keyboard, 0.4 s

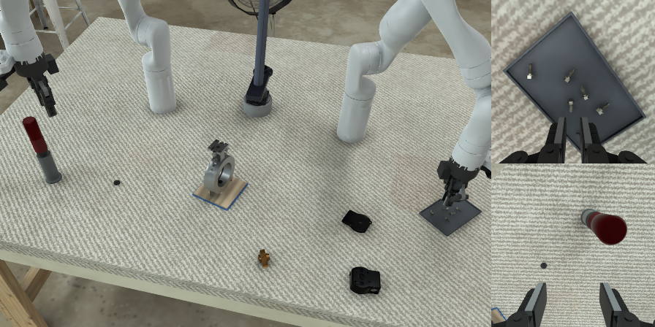R -509 705 931, 1 100 1, -59 0 81, 51. L 552 928 810, 0 100 -1, -7 -1 -100, 13. Camera 989, 0 70 71, 100 0 0

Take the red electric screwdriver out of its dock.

R> a54 r2 w5 q9
